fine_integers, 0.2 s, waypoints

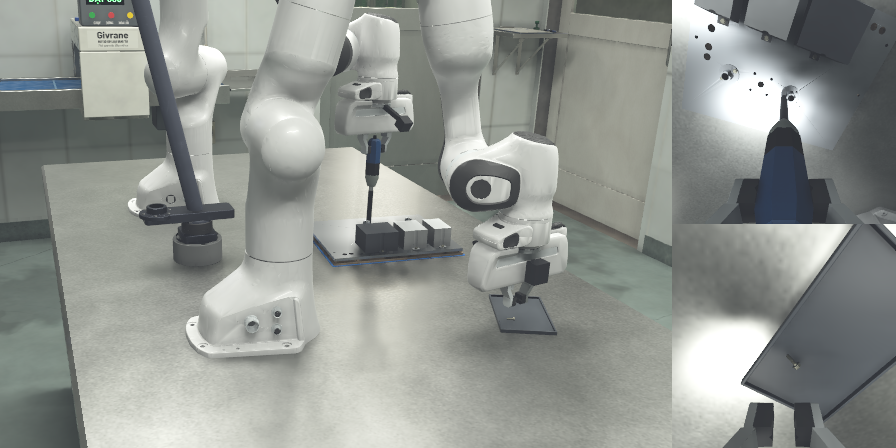R 452 -475 53, 0 0 -100, 99 17 0, 13. L 405 33 204, -3 -5 -100, -96 -26 4, 30. Camera -304 -1487 591, 36 88 -32, 93 -37 3
45204,-47482,5290,20264,23992,8,1300,40534,3276,20410,24500,-18708,123,3029

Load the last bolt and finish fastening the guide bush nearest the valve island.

45227,-47283,5290,15791,27147,10,1300,40493,3321,20073,24530,-18715,192,0
